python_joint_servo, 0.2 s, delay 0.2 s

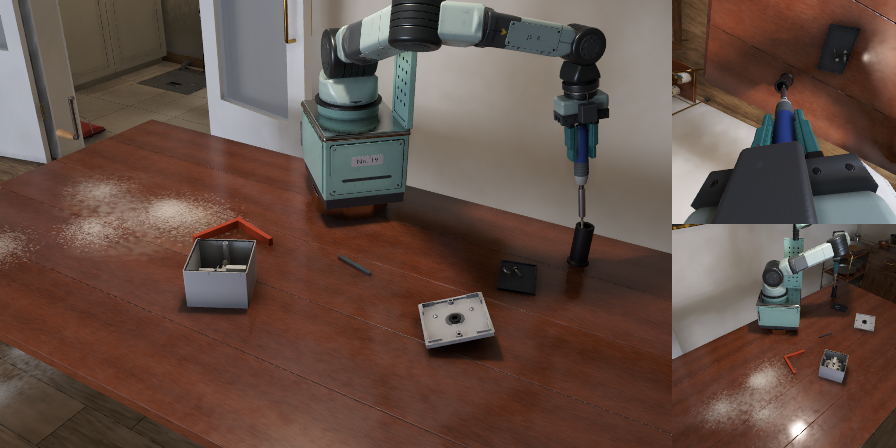R joints -90 65 79 93 -72 70 100, -391 373 258, -15 10 -98, 97 -16 -17, 30. Camera 419 1519 820, -21 -85 -49, -97 24 1
arm.servo_j([-1.574, 1.141, 1.378, 1.622, -1.250, 1.219, 1.744])
arm.gripper.move(0.030)

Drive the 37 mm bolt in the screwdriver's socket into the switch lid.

arm.servo_j([-1.440, 1.055, 1.472, 1.694, -1.156, 1.277, 1.787])
arm.gripper.move(0.000)
